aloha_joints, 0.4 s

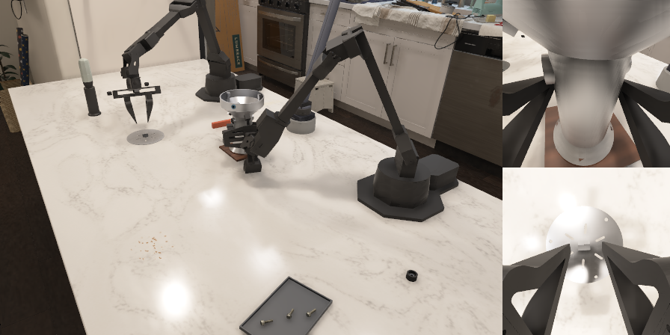R joints 22 23 92 20 55 -66, 486 -232 62, 7 34 -94, 98 -21 0, 34. L joints 42 29 118 106 71 -148, 262 36 84, -32 -94 -13, -95 32 -1, 61. Camera 831 974 565, -47 -73 -49, -84 54 0
[0.739, 0.505, 2.059, 1.851, 1.238, -2.591, 0.93, 0.391, 0.407, 1.599, 0.351, 0.962, -1.150, 0.51]

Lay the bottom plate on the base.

[0.739, 0.505, 2.059, 1.851, 1.238, -2.591, 0.87, 0.395, 0.415, 1.603, 0.359, 0.955, -1.151, 0.51]
